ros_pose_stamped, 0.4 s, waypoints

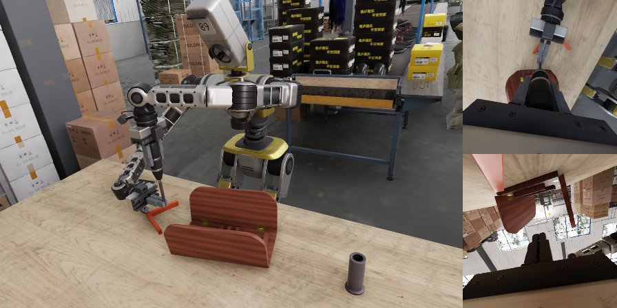R 489 -59 870, -1 100 -1, -100 -1 0, 3. L 488 -48 1043, 0 0 -100, -100 -3 0, 38. Base. Camera 1087 664 1462, -74 -52 -43, -53 84 -10
right_pose: {position: {x: 0.4886, y: -0.0590, z: 0.8703}, orientation: {x: -0.507, y: 0.499, z: 0.500, w: 0.494}}
right_gripper: {position: 0.0029}
left_pose: {position: {x: 0.4883, y: -0.0475, z: 1.0427}, orientation: {x: 0.718, y: -0.696, z: 0.001, w: 0.001}}
left_gripper: {position: 0.0376}
base: {forward: 0.0000, left: 0.0000, turn_left: 0.000}

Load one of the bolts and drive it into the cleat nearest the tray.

right_pose: {position: {x: 0.4880, y: -0.0581, z: 0.8671}, orientation: {x: -0.505, y: 0.495, z: 0.504, w: 0.496}}
right_gripper: {position: 0.0171}
left_pose: {position: {x: 0.4881, y: -0.0474, z: 1.0394}, orientation: {x: 0.716, y: -0.698, z: -0.001, w: -0.001}}
left_gripper: {position: 0.0000}
